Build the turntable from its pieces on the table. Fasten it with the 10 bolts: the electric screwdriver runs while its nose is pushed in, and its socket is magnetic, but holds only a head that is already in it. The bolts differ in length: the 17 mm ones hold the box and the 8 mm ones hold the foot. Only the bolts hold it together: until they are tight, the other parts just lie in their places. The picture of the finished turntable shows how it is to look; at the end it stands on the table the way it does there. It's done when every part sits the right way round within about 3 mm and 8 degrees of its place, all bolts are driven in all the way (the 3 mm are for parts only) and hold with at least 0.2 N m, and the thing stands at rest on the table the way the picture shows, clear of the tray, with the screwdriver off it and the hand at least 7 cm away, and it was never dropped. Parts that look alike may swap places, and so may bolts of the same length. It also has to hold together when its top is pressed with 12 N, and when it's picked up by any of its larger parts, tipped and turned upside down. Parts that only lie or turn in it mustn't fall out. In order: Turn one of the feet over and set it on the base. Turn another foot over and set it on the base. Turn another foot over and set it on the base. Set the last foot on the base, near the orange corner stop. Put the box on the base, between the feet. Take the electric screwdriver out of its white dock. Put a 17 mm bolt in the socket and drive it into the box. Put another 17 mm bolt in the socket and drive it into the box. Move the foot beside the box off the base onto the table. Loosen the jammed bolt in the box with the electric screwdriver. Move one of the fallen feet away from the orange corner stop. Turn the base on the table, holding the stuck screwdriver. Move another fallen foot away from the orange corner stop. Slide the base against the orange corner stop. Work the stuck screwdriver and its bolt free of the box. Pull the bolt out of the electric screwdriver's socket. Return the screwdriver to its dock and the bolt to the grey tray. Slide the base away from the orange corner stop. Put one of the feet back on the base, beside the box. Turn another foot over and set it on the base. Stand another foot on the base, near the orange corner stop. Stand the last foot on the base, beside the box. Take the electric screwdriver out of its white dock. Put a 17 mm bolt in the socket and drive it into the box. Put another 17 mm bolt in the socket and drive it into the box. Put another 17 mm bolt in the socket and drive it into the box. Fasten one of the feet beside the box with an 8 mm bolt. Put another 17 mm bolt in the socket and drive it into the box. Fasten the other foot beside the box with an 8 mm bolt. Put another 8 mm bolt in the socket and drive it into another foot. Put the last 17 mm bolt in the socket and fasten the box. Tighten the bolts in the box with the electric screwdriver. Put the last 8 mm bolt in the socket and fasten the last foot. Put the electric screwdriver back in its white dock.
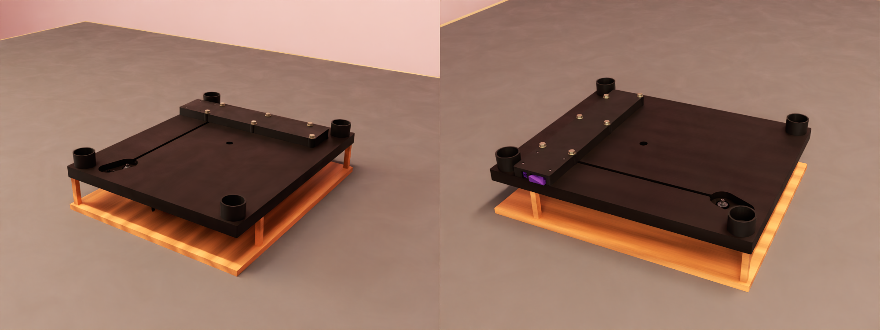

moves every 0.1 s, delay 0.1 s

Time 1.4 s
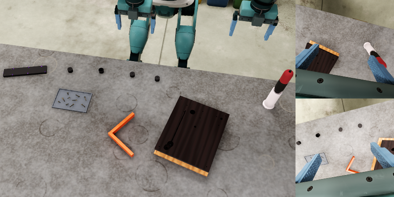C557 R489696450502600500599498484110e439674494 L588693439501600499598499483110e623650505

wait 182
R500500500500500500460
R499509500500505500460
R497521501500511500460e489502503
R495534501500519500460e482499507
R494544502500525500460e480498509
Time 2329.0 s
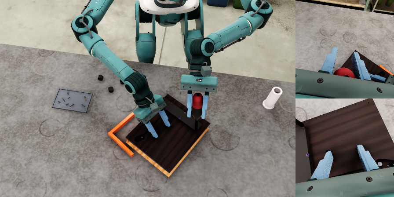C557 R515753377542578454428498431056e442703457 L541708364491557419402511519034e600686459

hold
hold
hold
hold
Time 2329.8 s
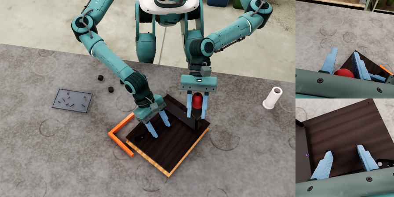C557 R515753377542578454428498431056e442703457 L540708364491558419402511519034e599686459

hold
hold
hold
hold
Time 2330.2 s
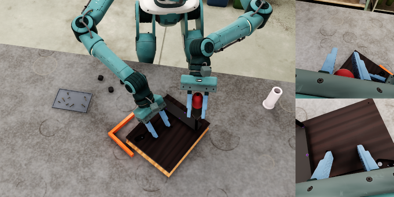C557 R515753377542578454428498431056e442703457 L540708364491558419402511519034e599686459

hold
hold
hold
hold
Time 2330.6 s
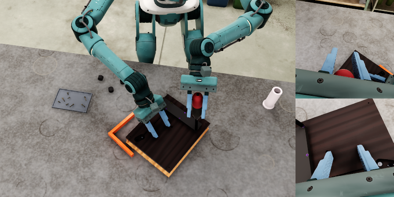C557 R515753377542578454428498431056e442703457 L540708364491558419402511519033e599686459

hold
L500502498
L502502498501500503500
L504501497
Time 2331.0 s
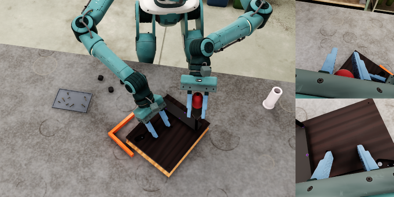C557 R515753377542578454428498431056e442703457 L541707363491557419402511519034e600686459

L504501497501499503500
hold
L500502498501500502517
L500502498
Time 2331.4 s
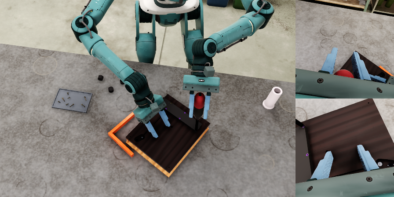C557 R515753377542578454428498431056e442703457 L542707363490557418402509518034e601686459

hold
hold
hold
hold
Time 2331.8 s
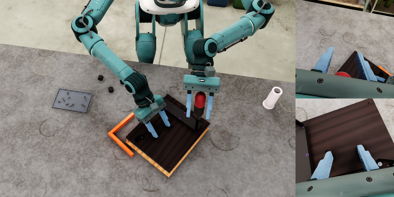C557 R515753377542578454428498431056e442703457 L542707363489557419402508518050e601686459

hold
L501503502
L501503507
L502503509
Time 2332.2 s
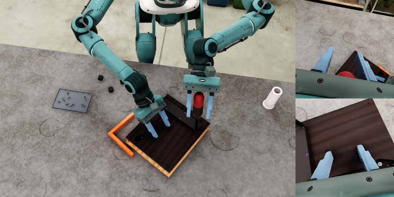C557 R515753377542578454428498431056e442703457 L542707364489557419402507518050e603687459

L501503509e510497502
L501503506
hold
hold
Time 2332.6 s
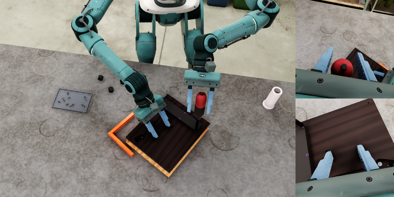C557 R515753377542578454428498431056e442702457 L543708368489557419402507518050e606686460

L500502497500500500460
hold
hold
hold
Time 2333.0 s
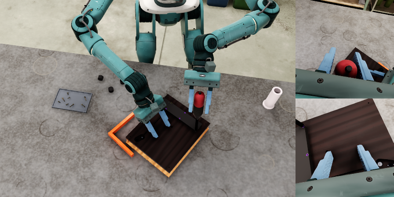C557 R515753377542578454428498431056e442702457 L543708368489557419402508518034e606686460

hold
hold
L499502499
hold
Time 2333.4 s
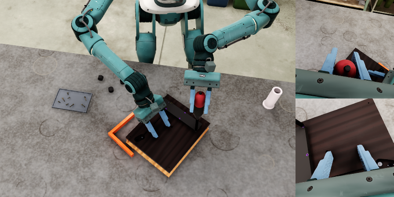C557 R515753377542578454428498431056e442702457 L543708368489557418402508518033e606686460

hold
hold
hold
L500502499
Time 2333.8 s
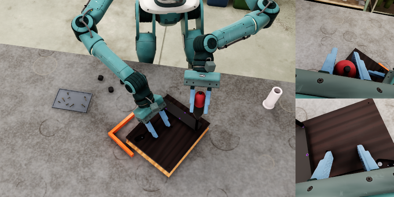C557 R515753377542578454428498431056e442702457 L543708368489556418402508518034e606686460

L500503499
L500502499
hold
hold
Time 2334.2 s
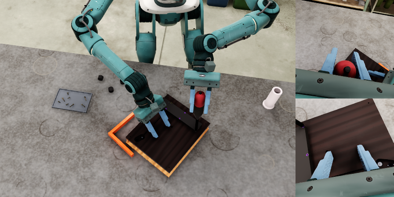C557 R515753377542578454428498431056e442702457 L543708368490556418402508518034e606686460

hold
hold
hold
hold
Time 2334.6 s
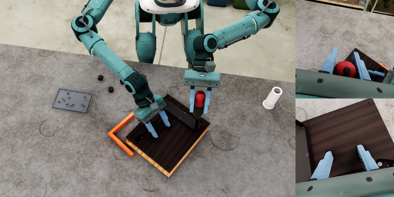C557 R515753377542578454428498431056e442702457 L543708368489556418402508518033e606686460

hold
hold
hold
L500503498
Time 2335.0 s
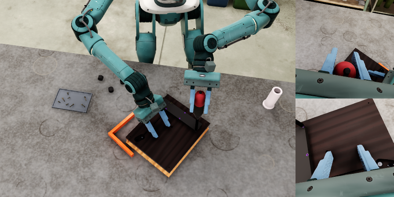C557 R515753377542578454428498431056e442702457 L543708368489556418402508518034e606686460

L500502499
hold
L500503499
L500502499
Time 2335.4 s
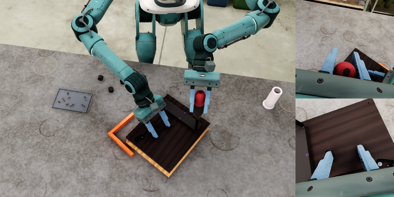C557 R515753377542578454428498431056e442702457 L543708368489556418402508518033e606686460

hold
hold
hold
hold
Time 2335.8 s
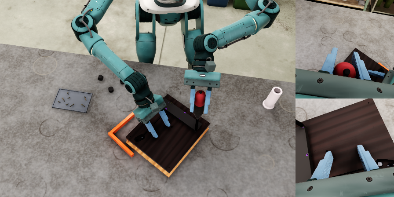C557 R515753377542578454428498431056e442702457 L543708368489556418402508518034e606686460

hold
hold
hold
hold
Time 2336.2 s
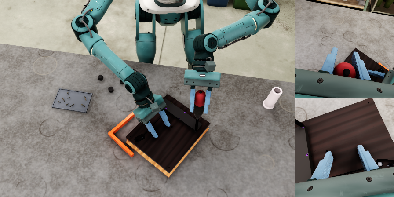C557 R515753377542578454428498431056e442702457 L543707368489556418402508518034e606686460

hold
hold
hold
hold
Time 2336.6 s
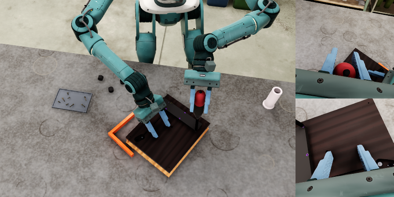C557 R515753377542578454428498431056e442702457 L543707368489556418402508518034e606686460

L499503498
hold
hold
hold
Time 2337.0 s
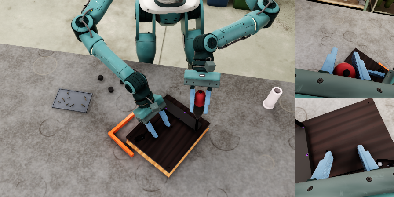C557 R515753377542578454428498431056e442702457 L543707368490556418402508518034e606686460

hold
L500503499
hold
hold
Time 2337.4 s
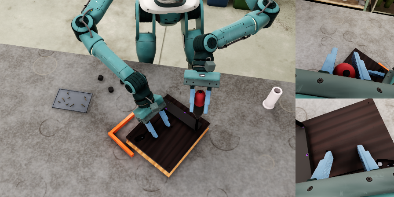C557 R515753377542578454428498431056e442702457 L543707368490556418402508518034e606686460

hold
hold
hold
hold
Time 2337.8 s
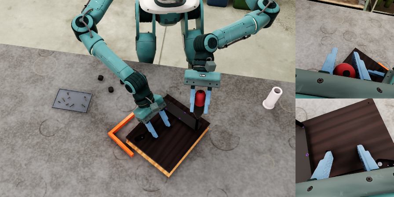C557 R515753377542578454428498431056e442702457 L543707368490557418402508518034e606686460

hold
hold
hold
hold
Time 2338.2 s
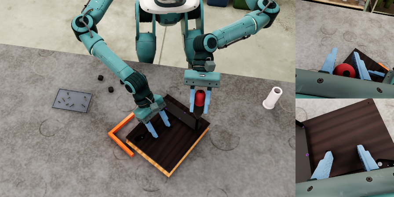C557 R515753377542578454428498431056e442702457 L543707368489556418402508518033e606686460

hold
hold
hold
hold
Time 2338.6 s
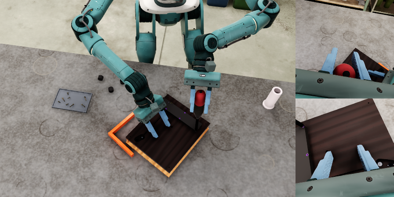C557 R515753377542578454428498431056e442702457 L543708368489557418402508518034e606686460

hold
hold
hold
hold
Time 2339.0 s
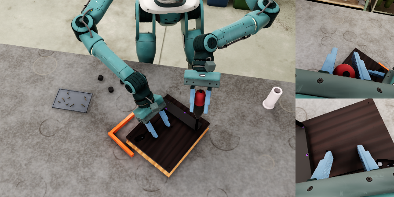C557 R515753377542578454428498431056e442702457 L543707368489557418402508518033e606686460

hold
hold
hold
hold
